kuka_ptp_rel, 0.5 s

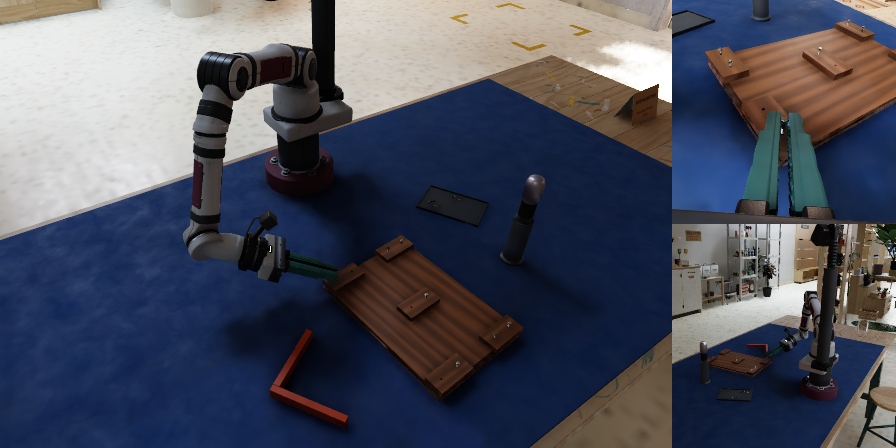R joints 53 65 91 32 93 -4, 364 -144 48, 45 80 -39, 86 -50 -3, 6. Camera 923 -510 741, -63 42 -65, 55 83 1

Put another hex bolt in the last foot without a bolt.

PTP_REL {A1 -0.01, A2 0.94, A3 -0.61, A4 0.16, A5 -0.22, A6 -0.20}
GRIP(0.1)
